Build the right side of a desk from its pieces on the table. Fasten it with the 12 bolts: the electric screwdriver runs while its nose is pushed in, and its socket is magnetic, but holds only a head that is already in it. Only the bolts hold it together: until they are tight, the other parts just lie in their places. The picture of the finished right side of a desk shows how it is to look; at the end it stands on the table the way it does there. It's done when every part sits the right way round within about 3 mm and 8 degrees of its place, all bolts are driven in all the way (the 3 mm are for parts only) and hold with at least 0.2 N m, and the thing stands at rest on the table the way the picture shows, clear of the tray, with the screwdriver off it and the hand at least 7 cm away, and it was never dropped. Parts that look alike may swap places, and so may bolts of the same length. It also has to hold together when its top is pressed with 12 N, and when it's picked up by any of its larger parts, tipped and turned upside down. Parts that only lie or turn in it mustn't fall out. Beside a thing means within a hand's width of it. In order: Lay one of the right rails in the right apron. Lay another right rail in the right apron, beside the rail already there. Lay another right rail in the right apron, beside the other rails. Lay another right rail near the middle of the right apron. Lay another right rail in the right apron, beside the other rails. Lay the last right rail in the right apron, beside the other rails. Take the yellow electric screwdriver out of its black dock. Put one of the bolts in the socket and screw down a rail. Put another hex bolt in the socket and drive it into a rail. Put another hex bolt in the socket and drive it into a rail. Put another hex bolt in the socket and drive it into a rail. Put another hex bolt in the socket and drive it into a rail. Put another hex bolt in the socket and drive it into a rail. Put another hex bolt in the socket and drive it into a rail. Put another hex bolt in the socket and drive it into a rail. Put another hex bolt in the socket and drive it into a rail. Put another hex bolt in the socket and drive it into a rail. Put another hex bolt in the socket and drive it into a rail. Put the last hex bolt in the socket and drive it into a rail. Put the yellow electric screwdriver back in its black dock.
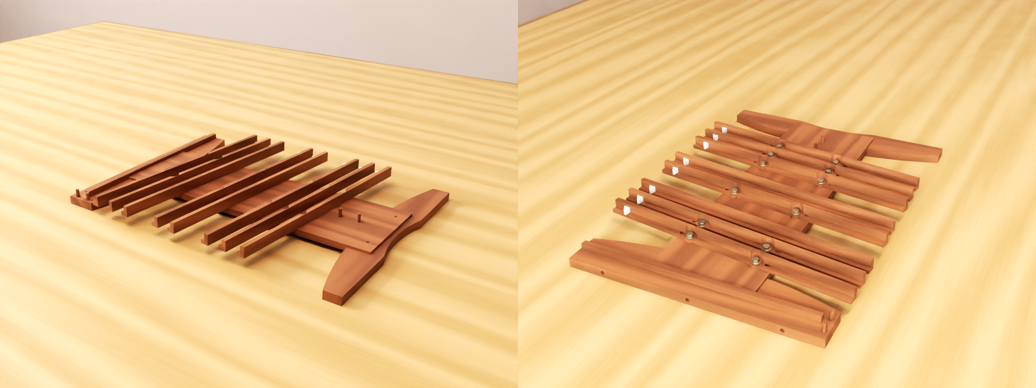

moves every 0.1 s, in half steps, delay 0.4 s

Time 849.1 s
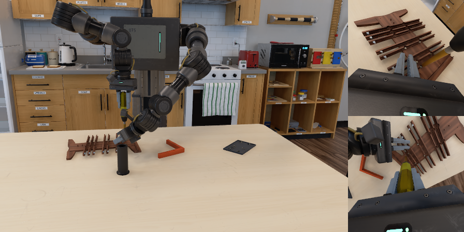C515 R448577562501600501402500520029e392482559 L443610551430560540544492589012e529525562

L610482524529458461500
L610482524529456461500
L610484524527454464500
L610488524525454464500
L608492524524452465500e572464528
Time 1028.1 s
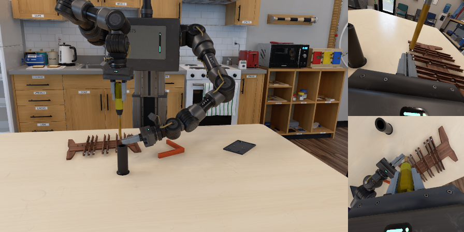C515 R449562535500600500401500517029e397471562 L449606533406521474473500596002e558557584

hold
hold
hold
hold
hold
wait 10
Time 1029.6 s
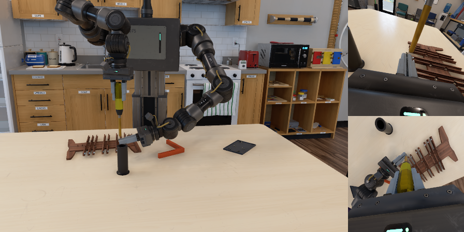C515 R449562535500600500401500517029e397471562 L448606532406521474473500596002e557557584

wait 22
R497500497500498500500
R494506491500494500500
R493508489500494500500
R494506491500494500500
R496502495500494500500 L500498500
R500502500500494500500
R501502502500494500500
R501502502
R499502498500496500500
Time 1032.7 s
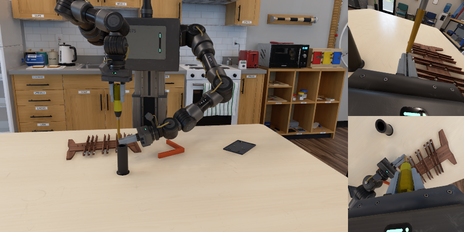C515 R447564533500600500401500513029e396472561 L448606532406521474473500596002e557557584

R499502498
R499500498500496500500
R501500502498490501500
R501498504498486501500
R499498504498486501500
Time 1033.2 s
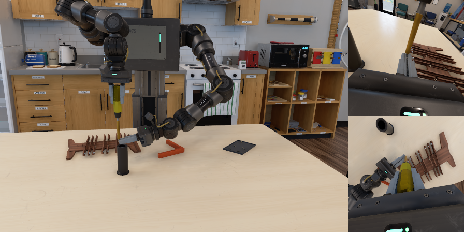C515 R447565533500600500400500508029e397473561 L448605532406522474473500596002e557557583

R497498503500494500500
R494500502500508500500
R496500499500520500500
R497500497500526500500
R499498498501522502500
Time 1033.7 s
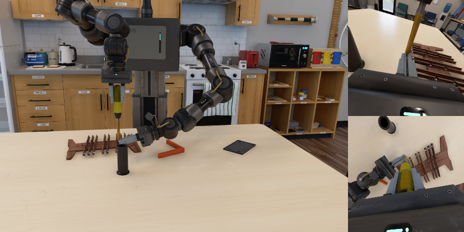C515 R447565533500600500400500499029e397472561 L448605532406521474473500596001e557557584

R501498498499516502500
R502498499499504502500
R501498502498492501500
R501498502498486501500
R500498500500486500500
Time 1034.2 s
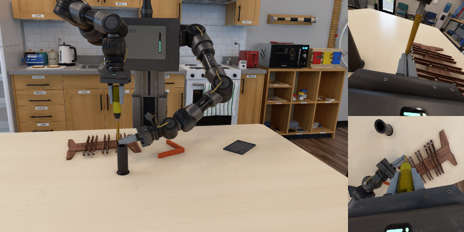C515 R447565533501600500401501516029e396474561 L448605532406522474473500596002e557557583

R500498500 L501500502
R500498500498496501500
hold
hold
hold
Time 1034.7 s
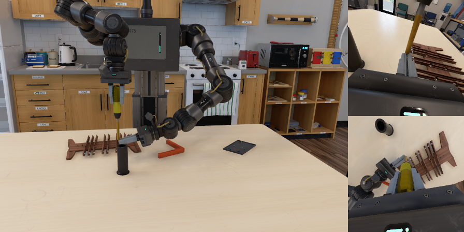C515 R447565533501600500400500509029e396473561 L448605532406522474473500596002e557557583

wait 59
L501500502500502500514
L501500502500502500508
L500500500500500500500
R501496502
L500498500
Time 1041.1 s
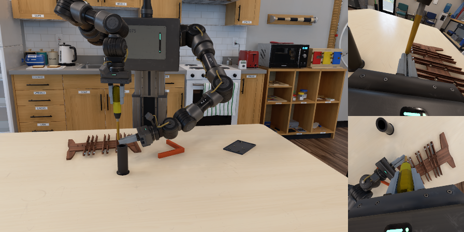C515 R447565533501600500400501508029e396473561 L448605532406521474473500596002e557557583

R496492501 L503496503499502498500
R490488501 L504492507499504496500
R479476506 L498484517498510494500
R469468517 L488474530499518490500
R455462533 L471468539497526482500
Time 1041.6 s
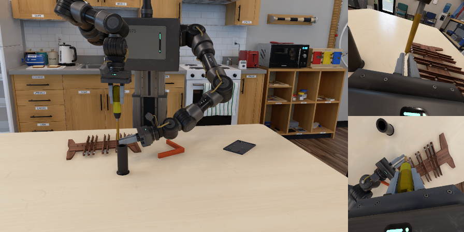C515 R447565533500600499400500508029e396473561 L448605532406521474474500596010e557556583

R445464548502500499500 L457468547496534478500
R442472559e431472519 L446474552498538476500
R443484565 L444484555498540476491
R444502569 L446500554498542478500
R445518571 L448516553499542480500
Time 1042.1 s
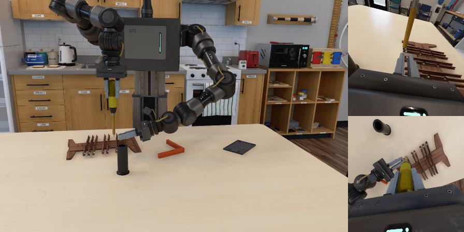C515 R440558537500600499400500508029e385467564 L445600539406530488488503599010e557546576

R444534567 L448530552499542480500
R446544562 L447542550499542482500
R451552555e456530508 L454546544500536484500
R457554547 L464548537499528488500
R470548535 L482542524500518492500
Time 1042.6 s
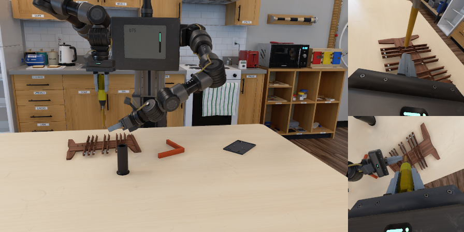C515 R425558554501600500400501508029e367467568 L431600553415548520525504597000e537534566

R483540528 L493536512501510496500
R492528515 L499526504499504498500
R495516505 L501516502
L500508500
R500500500
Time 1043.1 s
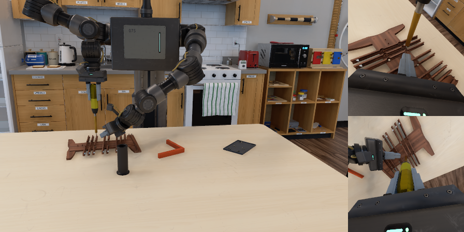C515 R414571566501600500400501508029e359476569 L421611562428557540549500587000e517535566

hold
hold
hold
hold
hold
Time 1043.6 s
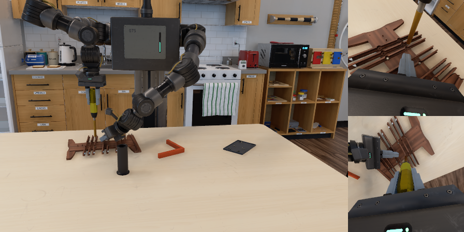C515 R413575567501600500400500508029e358478568 L421614562429557541550500587000e515536566

hold
hold
hold
hold
hold
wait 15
